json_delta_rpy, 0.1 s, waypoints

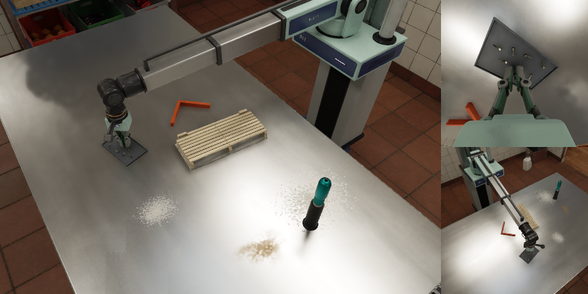R 978 -86 29, 0 -1 -100, 75 -66 1, 6. Base. Camera 1202 821 987, -38 -54 -75, -82 58 0

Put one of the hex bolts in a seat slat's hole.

{"arm": {"position": {"x": -16.8, "y": 14.4, "z": 34.0}, "rotation": {"roll": 0.0, "pitch": 0.0, "yaw": 0.4}, "grip": 0.00}, "base": {"forward": 0.1, "left": 0.6, "turn_left": 0.0}}
